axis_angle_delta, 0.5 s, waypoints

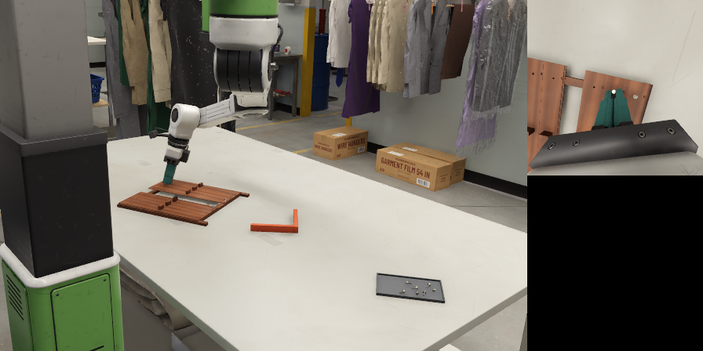R 494 609 29, -20 17 -96, 67 74 0, 6. Base. Camera -409 -952 644, 61 72 -32, 77 -64 3

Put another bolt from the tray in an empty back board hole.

position: 0.0 0.0 -0.3; gripper: 0.0
base: 0.0 0.0 0.0
